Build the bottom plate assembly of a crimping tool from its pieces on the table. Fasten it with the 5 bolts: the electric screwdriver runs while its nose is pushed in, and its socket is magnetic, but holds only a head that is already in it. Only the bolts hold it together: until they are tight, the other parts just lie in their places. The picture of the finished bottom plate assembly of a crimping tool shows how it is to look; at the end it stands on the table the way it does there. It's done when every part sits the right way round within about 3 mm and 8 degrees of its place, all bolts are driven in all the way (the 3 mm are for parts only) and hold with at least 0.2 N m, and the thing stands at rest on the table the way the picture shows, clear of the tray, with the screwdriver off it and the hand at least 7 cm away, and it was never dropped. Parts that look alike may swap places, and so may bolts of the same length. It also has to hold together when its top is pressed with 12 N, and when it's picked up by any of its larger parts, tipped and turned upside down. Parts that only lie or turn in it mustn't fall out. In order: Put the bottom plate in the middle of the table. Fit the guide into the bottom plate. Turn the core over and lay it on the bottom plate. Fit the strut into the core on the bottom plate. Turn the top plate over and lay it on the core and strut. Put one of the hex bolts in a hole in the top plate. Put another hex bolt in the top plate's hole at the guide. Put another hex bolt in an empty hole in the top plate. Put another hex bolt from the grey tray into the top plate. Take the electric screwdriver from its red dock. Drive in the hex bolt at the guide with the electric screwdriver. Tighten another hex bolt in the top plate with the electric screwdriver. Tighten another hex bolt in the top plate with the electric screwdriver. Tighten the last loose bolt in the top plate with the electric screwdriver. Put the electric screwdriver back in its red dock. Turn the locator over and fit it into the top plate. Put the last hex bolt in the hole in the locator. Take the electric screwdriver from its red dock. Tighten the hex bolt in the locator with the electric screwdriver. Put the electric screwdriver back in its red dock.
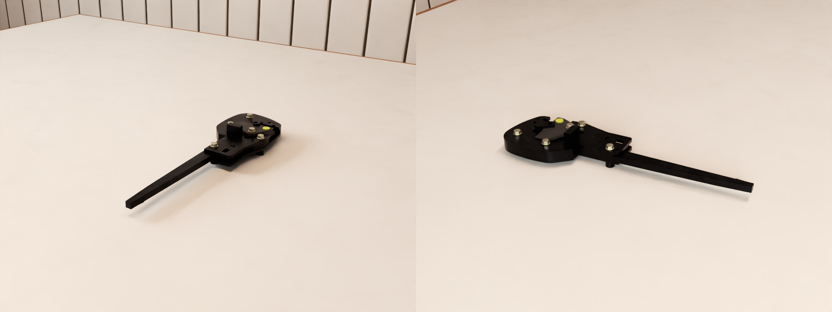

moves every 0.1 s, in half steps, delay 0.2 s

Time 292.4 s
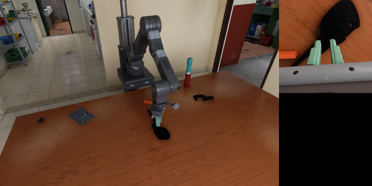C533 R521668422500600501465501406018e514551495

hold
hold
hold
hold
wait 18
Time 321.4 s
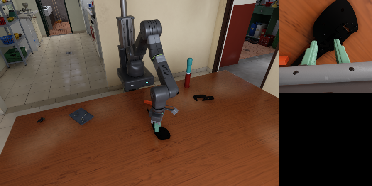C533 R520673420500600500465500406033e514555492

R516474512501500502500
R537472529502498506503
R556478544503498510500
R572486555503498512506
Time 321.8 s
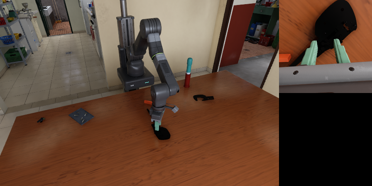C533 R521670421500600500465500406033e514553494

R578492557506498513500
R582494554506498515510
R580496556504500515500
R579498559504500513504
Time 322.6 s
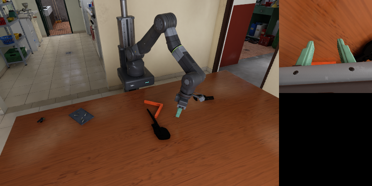C533 R554666444480598506467499405047e537551507

R579498561506498513500
R579498559506498513503
R577498559506500513500
R579496559506500513500
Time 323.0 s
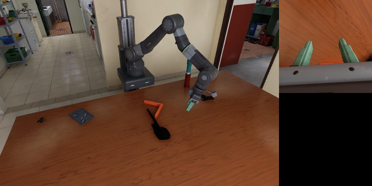C533 R572665457469595509469499405054e549554515

R579498559506498513500
R577502559506498513500
R577504559504498513500
R577502559504498513505
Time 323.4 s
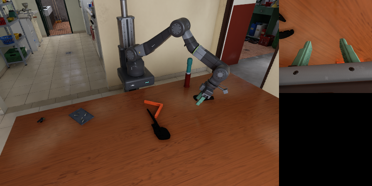C533 R590665470459590513470500405057e561562521

R572500555505500511500
R563500547505500509500
R545500535504500507500
R528500525504500505505
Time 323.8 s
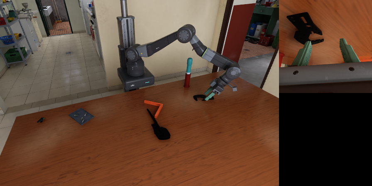C533 R607665483450585515471500404057e573573528

R512500513
hold
hold
hold
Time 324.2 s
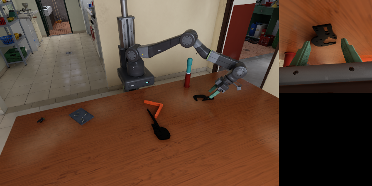C533 R615666489446583517471501404062e578581531

R498498501500500500503
hold
hold
hold
R499498502500500500497
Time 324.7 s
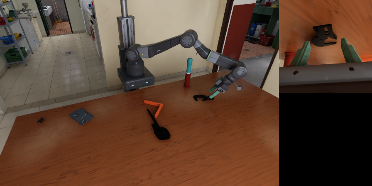C533 R615666489446583517471501404062e578581531

hold
R498498501
R498498501499500498496
hold
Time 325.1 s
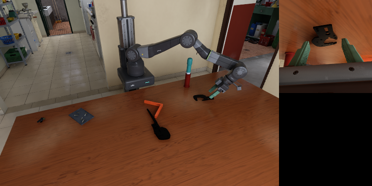C533 R615666489446583517471501404065e578581531

hold
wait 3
R496498501500500500503
hold
R498498501
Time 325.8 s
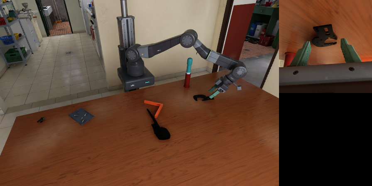C533 R615666489447583517471501404061e578581531

R498498501500500500497
hold
hold
hold
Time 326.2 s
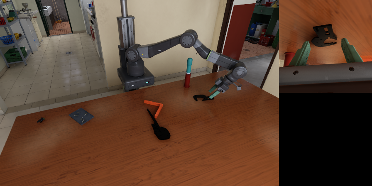C533 R615666489446583517471501404063e578581531

hold
hold
hold
R498498501500500500503
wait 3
R499498502500500500503
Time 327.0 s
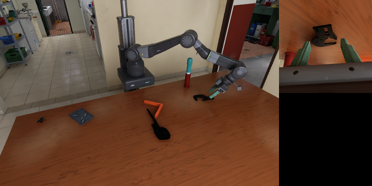C533 R615666489446583517471501404061e578581531

R499498502500500500497
hold
hold
hold
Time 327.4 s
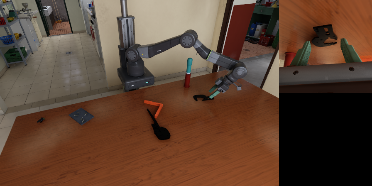C533 R615666489446583517471501404061e578581531

hold
hold
R498498501500500500503
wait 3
R496498501498500499503
R496498501498500499497
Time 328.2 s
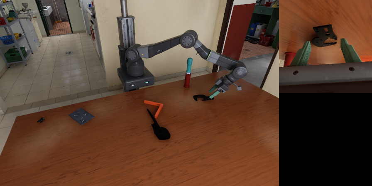C533 R615666489446583517471501404064e578581531

R499496502500500500500
hold
R498498501500498500496
hold
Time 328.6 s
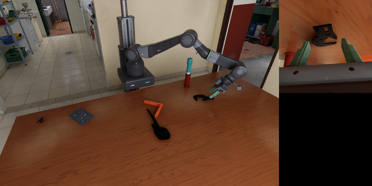C533 R615666489446583516471500404062e578581531

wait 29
R498500501
R498504501500498500500
R500508500500496500500
R501512502500490500500
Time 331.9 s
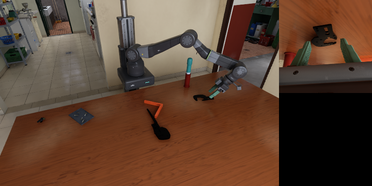C533 R615666489446583516472500404060e578581531

R501518502500486500500
R500518500500488500500
R499516498499492498500
R498512499
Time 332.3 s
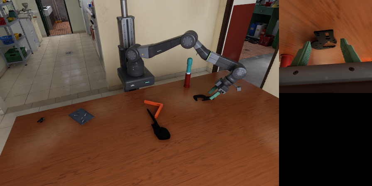C533 R615669489445582512479500402060e579583532

R496508501
hold
hold
R498498501500500500460
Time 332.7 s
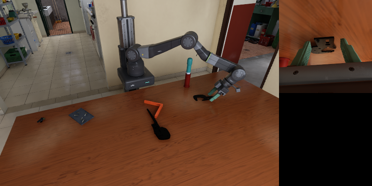C533 R616672488445583510482500402060e580584532

R498498501500500500460
R498498501500500500460
hold
R496498501500500500460
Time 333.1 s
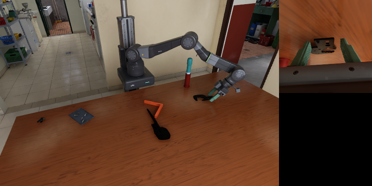C533 R616673488445583510482500402060e580584532

R496498501500500500464
hold
hold
hold
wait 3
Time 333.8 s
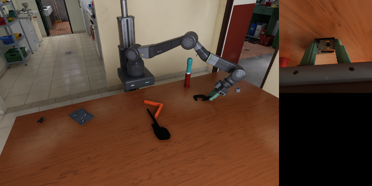C533 R615673488445583510482500402036e580584532

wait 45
R501496502499500498500
R502492501498500494500
R506480500497500488500
R510466499496500480500
R514454498496500472500
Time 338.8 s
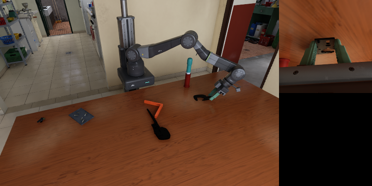C533 R616672488446584510482500402036e580583532

R516450498495500468500
R518450497493500467500
R518452497492500465500
R516456498494500464500
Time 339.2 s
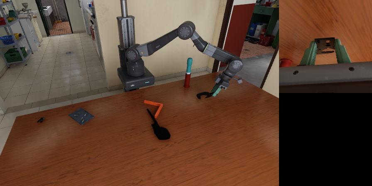C533 R620663488467594506482500402036e573568534

R512462499495500466500
R508468500495500466500
R508474500494500464500
R506478498494500464500
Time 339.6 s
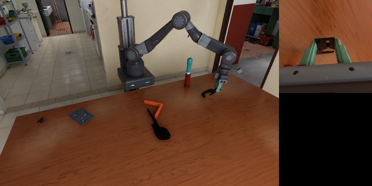C533 R623654487494600501482500402036e564553537

R504480501494500464500
R504484501494500464500
R502488501493500467500
R502492501493500467500
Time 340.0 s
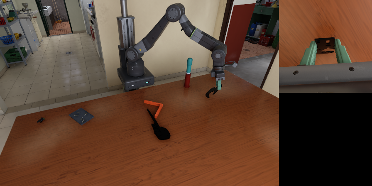C533 R625650487522598497482500402036e555542539

R501492502494498464500
R499494502494498464500
R499496502494500464500
R494500502495500466500
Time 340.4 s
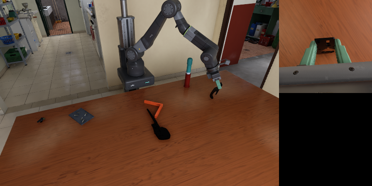C533 R626649487547588492483500401036e548536540

R488502501495500468500
R482502503495500468500
R477500507496498470500
R473500508496498470500
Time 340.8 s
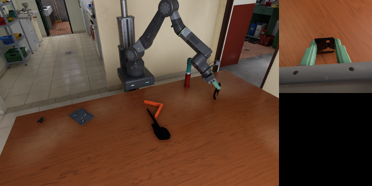C533 R625650487568572488482500402036e543534537

R461504509497498474500
R446512509496498478500
R441518511499498490500
R439524513502498506500
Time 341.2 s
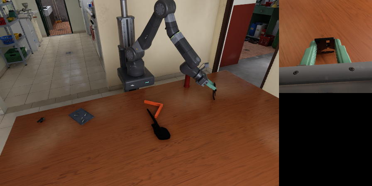C533 R618651488581556485482500402036e537534529

R447530513504498522500
R458530512505500532500
R467530509505500538500
R473530506505500540500
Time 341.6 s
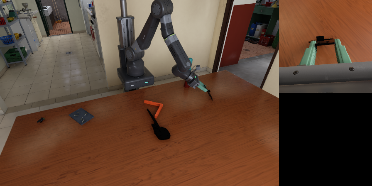C533 R605656491578562487483501401036e533534525

R476528505507500540500
R478528504506500538500
R481528505506500538500
R483530505506500538500
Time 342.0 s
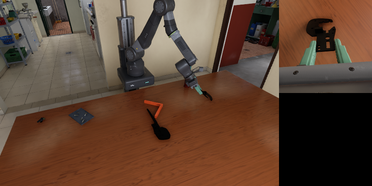C533 R599662492557582491483501401036e536532533

R485530504504500536500
R486532502504500536500
R488530501506500536500
R488528503505500534500
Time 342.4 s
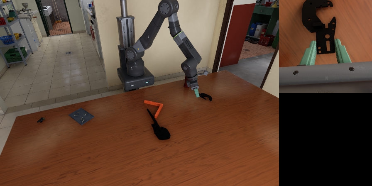C533 R595669492533594495483501402036e543535536

R490526503504500530500
R492524500504500528500
R494516500502500522500
R496510501502502514524
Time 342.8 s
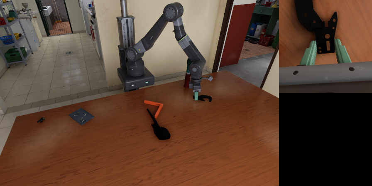C533 R593675493509600499483501402036e551541535

R496506501502502508500
hold
hold
R498498501
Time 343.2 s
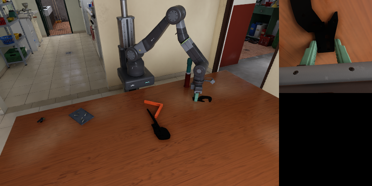C533 R593677493500600501482501402036e555545534

hold
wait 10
R498496501
R499488502
R499478502500502500503
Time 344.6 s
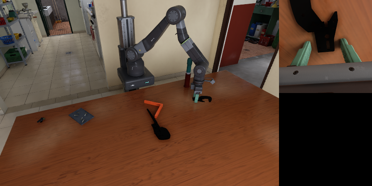C533 R593677493500600501482501402060e555545534

R501476502500510500500
R504478501500520500496
R507486502500528500500
R507494502500534500492
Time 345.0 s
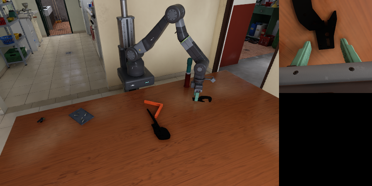C533 R593674493500600501479500402060e554543535

R507496502500534500500
R507496502500534500496
R507498502500534500500
R506498500500534500495
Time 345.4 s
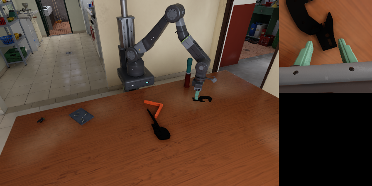C533 R595672493500600500456500410052e554543536

R506496500500534500500
R507496502500536500496
R507498502500536500500
R507498502500534500496
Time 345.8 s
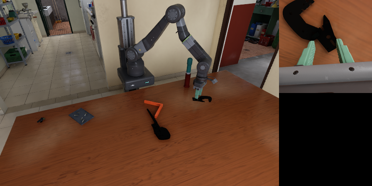C533 R597672493499600500434500425043e555543536

R507496502500534500500
R507496502499534498496
R507496502499534498500
R507496502500534500497
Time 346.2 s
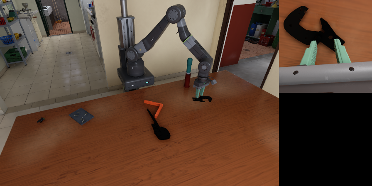C533 R599671493499600500416499446035e555544537

R507496502500534500500
R507496502500534500500
R506496500500534500500
R508496500500534500500
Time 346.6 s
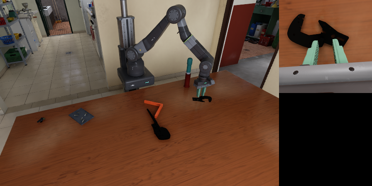C533 R601671493499600500405499470028e556544537

R506496500500534500500
R507496502500534500503
R507496502499530498500
R504496501499524498500
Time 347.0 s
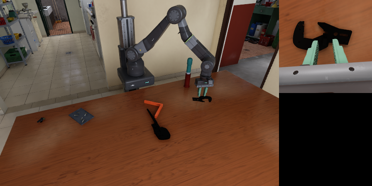C533 R603670493499600500400499496028e557545537

R502496501500518500495
R502498501500512500500
hold
R498498501500500500505
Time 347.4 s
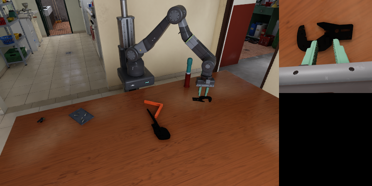C533 R604670493499600500401499516031e557545538

hold
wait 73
R496500501
R492504502
R492508502
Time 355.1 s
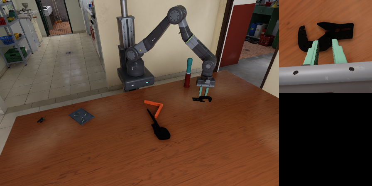C533 R604670493499600500402499517026e557545538

R492508502
R492508502498498499500
R494508502
R499508502500500500500
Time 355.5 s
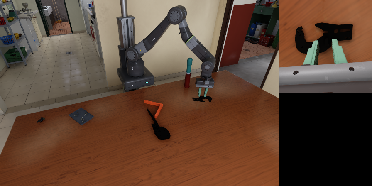C533 R603672494499600500402499517026e558546537

R499508502
R498508501
R496508501
R497506503
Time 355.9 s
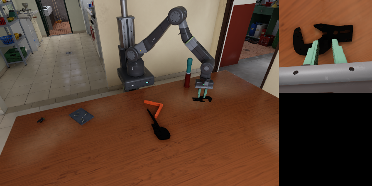C533 R603674494499600500401499517026e558546537

R499504502
R500502500
R500502500
R498502501
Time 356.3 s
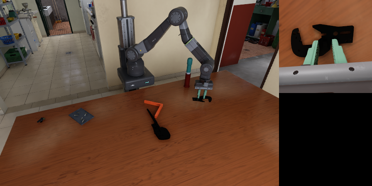C533 R603676494499600500401499517026e559547537

R498502501
R498504501
R498498501
hold
hold
